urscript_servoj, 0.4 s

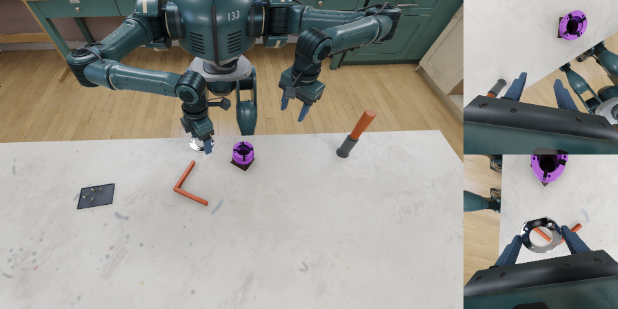R joints 95 23 -90 97 -85 91 -45, 445 -49 160, 0 0 -100, 88 48 0, 79. L joints 110 57 -94 114 -74 97 10, 398 233 232, -1 -1 -100, -74 -67 1, 55. Torso joints 320. Base. Camera 882 43 724, -56 0 -83, 2 100 -1
servoj([1.6581, 0.4013, -1.5734, 1.6872, -1.4854, 1.5950, -0.7873]) # right
rq_move(71) # right
servoj([1.9137, 0.9906, -1.6323, 1.9966, -1.2984, 1.6959, 0.1803]) # left
rq_move(127) # left
set_torso([0.320])
set_base([0.000, 0.000, 0.0000])

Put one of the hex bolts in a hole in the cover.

servoj([1.6550, 0.1447, -1.5566, 1.4142, -1.4966, 1.6064, -1.2307]) # right
rq_move(93) # right
servoj([1.9685, 1.1741, -1.6134, 1.9087, -1.3084, 1.8245, -0.1138]) # left
rq_move(113) # left
set_torso([0.322])
